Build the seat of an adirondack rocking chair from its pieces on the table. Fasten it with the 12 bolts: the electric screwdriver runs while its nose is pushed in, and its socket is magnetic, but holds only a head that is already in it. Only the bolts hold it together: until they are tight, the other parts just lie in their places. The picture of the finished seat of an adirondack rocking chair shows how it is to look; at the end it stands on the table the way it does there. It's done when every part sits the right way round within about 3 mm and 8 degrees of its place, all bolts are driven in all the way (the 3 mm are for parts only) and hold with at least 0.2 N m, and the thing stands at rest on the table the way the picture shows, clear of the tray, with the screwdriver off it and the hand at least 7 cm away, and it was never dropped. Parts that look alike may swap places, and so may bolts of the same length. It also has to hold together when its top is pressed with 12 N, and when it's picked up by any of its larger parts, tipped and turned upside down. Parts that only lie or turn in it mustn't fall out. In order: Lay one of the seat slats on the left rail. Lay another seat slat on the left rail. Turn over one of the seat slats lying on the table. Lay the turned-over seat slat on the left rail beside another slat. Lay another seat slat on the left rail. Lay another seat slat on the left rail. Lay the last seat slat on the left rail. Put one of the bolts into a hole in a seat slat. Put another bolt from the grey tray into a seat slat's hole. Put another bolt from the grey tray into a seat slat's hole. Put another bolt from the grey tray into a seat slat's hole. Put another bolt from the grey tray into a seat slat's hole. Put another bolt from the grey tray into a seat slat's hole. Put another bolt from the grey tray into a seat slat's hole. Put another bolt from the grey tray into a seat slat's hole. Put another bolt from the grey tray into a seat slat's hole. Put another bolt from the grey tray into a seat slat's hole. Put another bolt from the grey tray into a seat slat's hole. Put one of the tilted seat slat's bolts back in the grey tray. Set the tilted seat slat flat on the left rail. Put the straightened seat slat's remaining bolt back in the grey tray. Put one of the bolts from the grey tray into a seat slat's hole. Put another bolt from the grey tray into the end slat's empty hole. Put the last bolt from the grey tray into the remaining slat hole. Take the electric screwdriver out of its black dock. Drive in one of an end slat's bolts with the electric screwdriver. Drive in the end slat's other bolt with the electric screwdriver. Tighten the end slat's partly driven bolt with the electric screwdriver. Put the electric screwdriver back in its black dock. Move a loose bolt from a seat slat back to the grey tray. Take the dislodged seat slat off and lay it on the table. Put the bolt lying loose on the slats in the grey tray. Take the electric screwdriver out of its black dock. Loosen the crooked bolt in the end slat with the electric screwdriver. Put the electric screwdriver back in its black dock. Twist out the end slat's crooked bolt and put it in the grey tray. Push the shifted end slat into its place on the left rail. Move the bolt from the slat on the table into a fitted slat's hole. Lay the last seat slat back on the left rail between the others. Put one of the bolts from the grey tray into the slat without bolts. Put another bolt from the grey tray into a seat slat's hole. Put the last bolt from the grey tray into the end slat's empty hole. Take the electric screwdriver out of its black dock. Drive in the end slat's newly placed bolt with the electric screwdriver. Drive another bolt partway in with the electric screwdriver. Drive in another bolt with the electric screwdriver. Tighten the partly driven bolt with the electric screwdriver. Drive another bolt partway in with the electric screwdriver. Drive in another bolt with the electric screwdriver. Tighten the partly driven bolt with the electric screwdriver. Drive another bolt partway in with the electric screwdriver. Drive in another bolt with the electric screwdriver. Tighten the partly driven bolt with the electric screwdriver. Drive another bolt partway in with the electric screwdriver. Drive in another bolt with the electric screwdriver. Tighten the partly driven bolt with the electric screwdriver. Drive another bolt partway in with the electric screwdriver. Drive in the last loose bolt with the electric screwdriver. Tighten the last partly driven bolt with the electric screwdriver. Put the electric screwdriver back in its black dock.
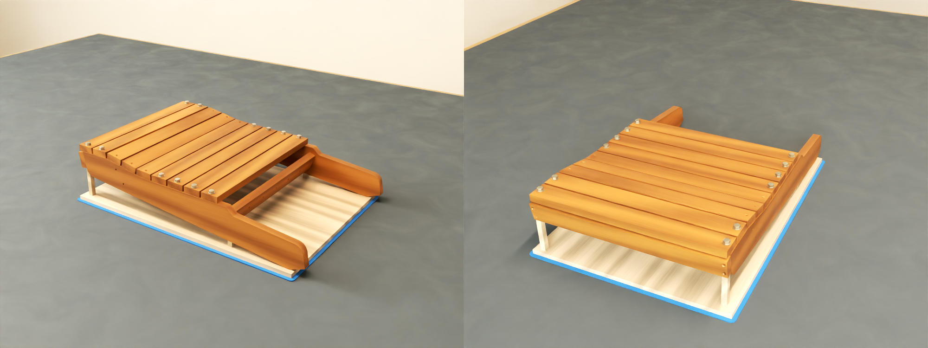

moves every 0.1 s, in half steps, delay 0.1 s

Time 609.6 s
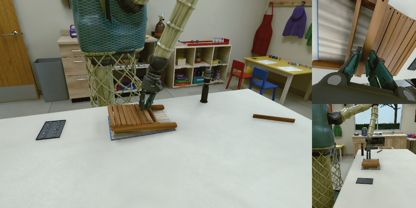C526 R487607469472596492408471473020e547440468

hold
R498502500
hold
hold
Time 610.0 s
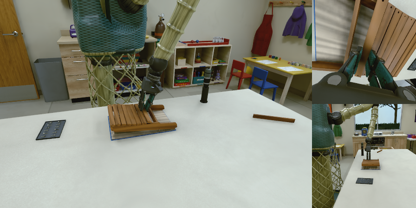C526 R486609469471595492409470473020e547442467

hold
R498500500
hold
hold
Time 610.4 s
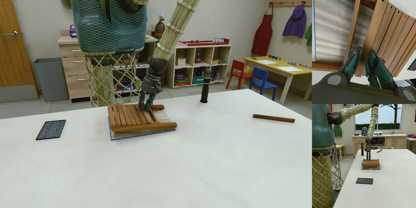C526 R486609469471595492409470473020e547442467

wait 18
R500498502500500500514
R500498502500500500507
hold
hold
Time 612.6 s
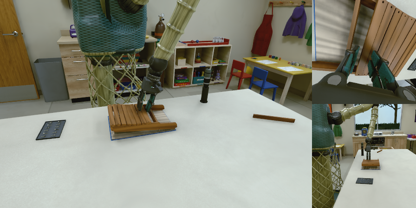C526 R486609469471595492409470473028e547442467

hold
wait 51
R500496500
R500478500
R508460503
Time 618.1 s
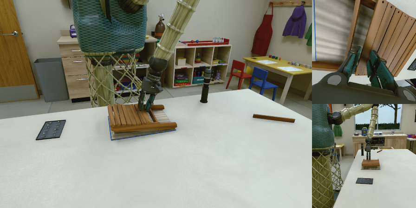C526 R486609469471595492409470473028e547442467

R537452510498504500500
R565456514496512498488
R589474519496522494500
R597494518494530492500
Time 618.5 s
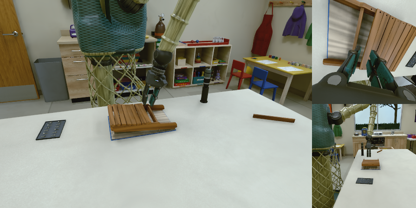C526 R491601470471595491408470475027e550431476

R599506514492534493500
R603510514492536493500
R603508518493536490500
R599506518493536490500
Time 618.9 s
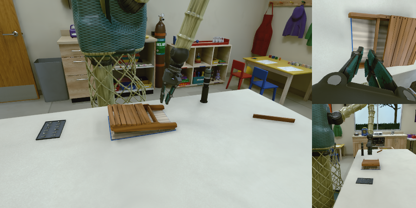C526 R515600474474596492403474502016e558428487

R595506516493536490500
R595508516493536490500
R599510518493536490500
R601510518496538492500
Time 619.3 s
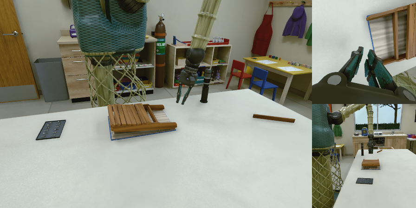C526 R536602477478597494406481529016e566428498

R599508516496538492500
R599506516493536490500
R599506516495536490500e532514556
R601506516496536492500
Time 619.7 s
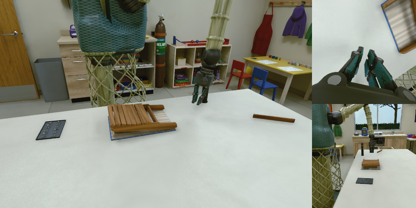C526 R556604480481598495416487552016e576431513

R599508516496536492500
R599508518496538492500e528524562
R599508518497538490500
R597506516497538490500
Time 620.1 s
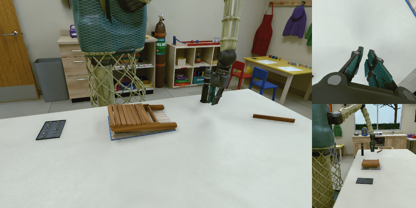C526 R580606484486599496435494576016e584436529

R597506514498538492500
R599508516498536492500
R599508518498536492500
R599506516498538492500
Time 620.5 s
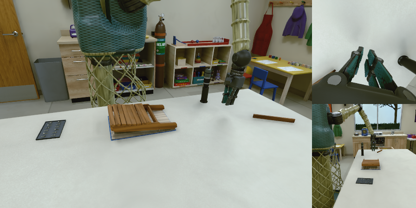C526 R602608488490600498459498591016e589444543

R601506514500538492500
R601508514500538492500e517556549
R599508514500536494500
R599508518500538494500
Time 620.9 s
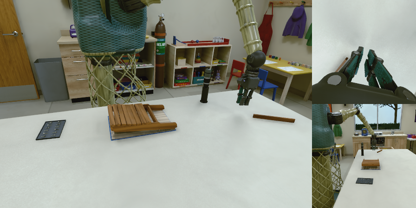C526 R623609491494600499487500599016e594455556

R599506518500538492500
R597506516500534492500
R599506516500526494500
R593508514500518496500
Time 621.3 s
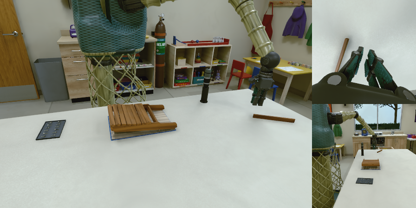C526 R643611494497600500511500599016e596468562

R569510510500510496500
R544510505
R520504501
R506498500500500498500
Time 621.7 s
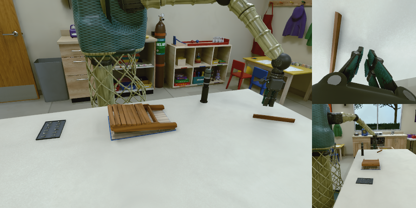C526 R661614497499600500523500597016e597478563

hold
R498498500
hold
hold
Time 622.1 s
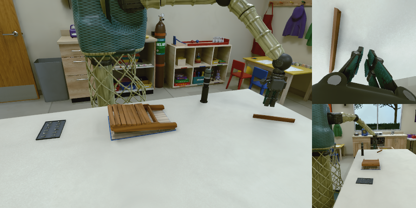C526 R662614497500600500523500597016e597478562

hold
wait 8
R500492500
R500476498
R501462490e498478504
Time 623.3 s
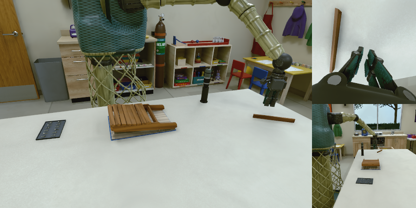C526 R662613497500600500523500597016e597478562

R504456468
R506466441
R507494419
R509518413
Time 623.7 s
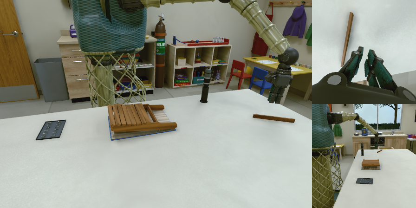C526 R663605488500600500523500597016e597474559

R511536419
R510540437
R504538468
R501528490e497534490
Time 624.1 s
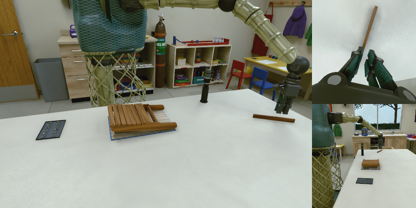C526 R665613472499600500523500597016e596485544

R500514500
hold
hold
hold
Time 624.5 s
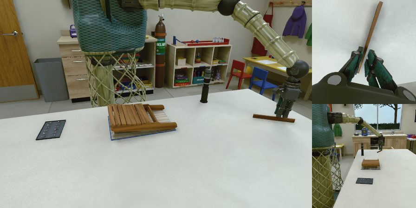C526 R665616472500600500523500597016e596490542

hold
hold
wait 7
R498506500
R498512502
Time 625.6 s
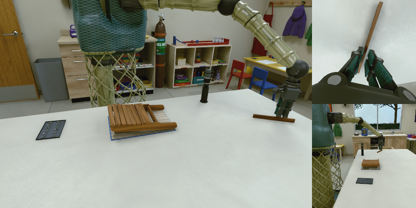C526 R665616472500600500523500597016e596490543

R498516502
R500514502
R500510500
R500506502500500500496
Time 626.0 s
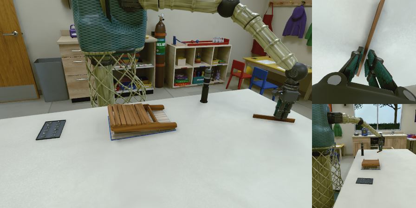C526 R665619472500600500523500597016e596492542

R498502504
R500500506
R500500508
R500500508
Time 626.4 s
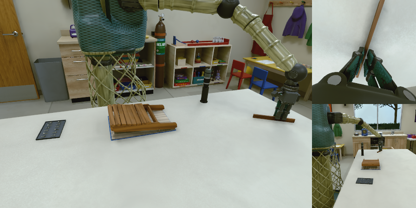C526 R665620472500600500523500597012e595493542

R500498506
R500498506500500500505
R498500506
R500504508500500500511
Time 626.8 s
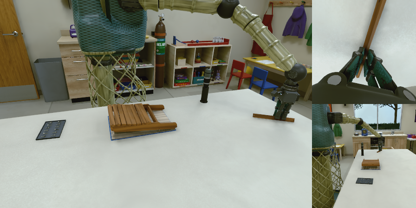C526 R665621473500600500523500597012e596493543

R500504506
R500504504500500500505
hold
R498500502500500498505
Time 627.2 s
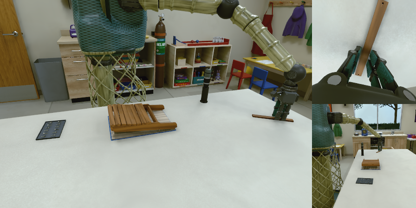C526 R666622475500600500523500597029e596494543

R498500502
R500498504
hold
R500498502
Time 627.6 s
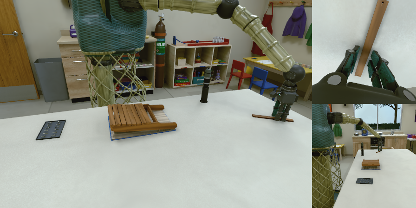C526 R666622475500600500523500597034e596494543

hold
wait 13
R498502500
R498504500500502500500
hold
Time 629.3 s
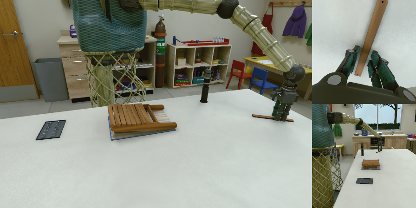C526 R666622475500600500523500597034e596494543

hold
R500498502500500500483
hold
hold
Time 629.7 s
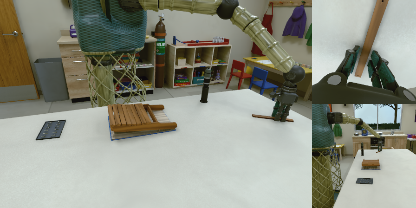C526 R666623475500600500524500597034e596495543

R498498500498500500495
hold
R498498502500500500494
hold
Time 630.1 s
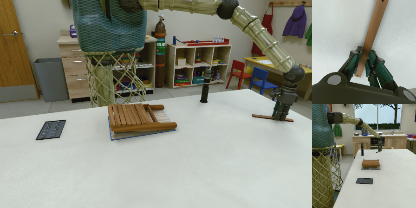C526 R666623475500600500524500597021e596495544

hold
R500498500
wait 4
R498488502
R498470502
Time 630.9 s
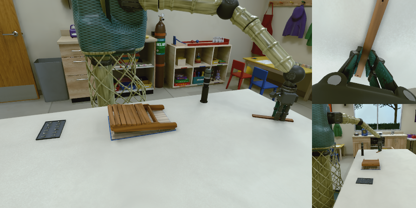C526 R666623475500600500524500597020e596495543

R486450499
R464438496500502502500
R436442496500508502500e504426526
R413462493498512504500
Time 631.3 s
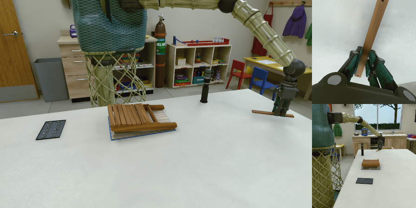C526 R662614474500600500524500597020e596484545

R399480490498516506500
R397488488498518508500
R395492490497520508500
R393490491497520508500
